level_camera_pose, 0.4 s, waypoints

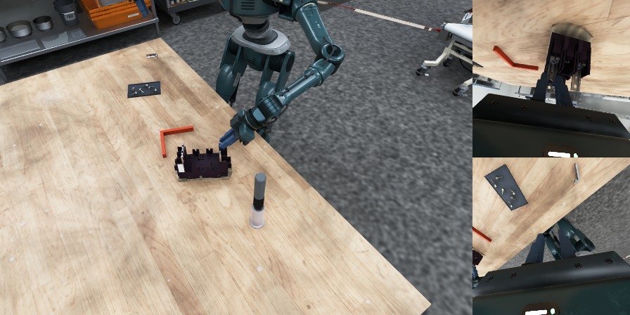R -394 606 1380, 26 97 1, -5 0 100, 28. L -46 779 766, -71 71 -4, 6 0 -100, 17. Base. Camera 1654, 0 75 67, 100 0 0
R402652595526597501495500600028 L488695441429571496506500400017 B500500500

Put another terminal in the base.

R401651595527596501495500600028 L489695441429570496507501400028
